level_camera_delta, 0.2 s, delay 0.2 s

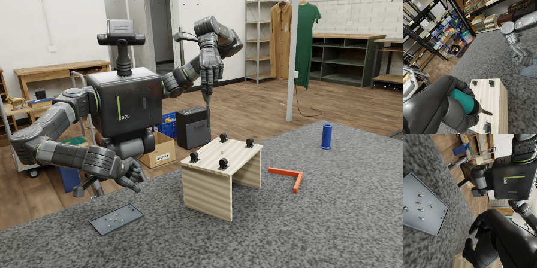R -217 497 855, 57 79 24, -38 -1 92, 1, tips 18 35 106, 18 59 108, 6 43 74, -10 40 66, -21 39 59. L 7 233 1030, -1 100 0, -8 0 100, 29, tips 13 -21 124, 23 -64 126, 6 -65 125, -10 -43 56, -22 -42 51. Base. Camera 600, -2 35 94, 100 4 0

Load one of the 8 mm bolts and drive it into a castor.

R460549477476504558499t500500500i500500500m500500500r500500500l500500500 L551521549500499501485t502472492i499514495m500513494r500500500l500500500 B500500500
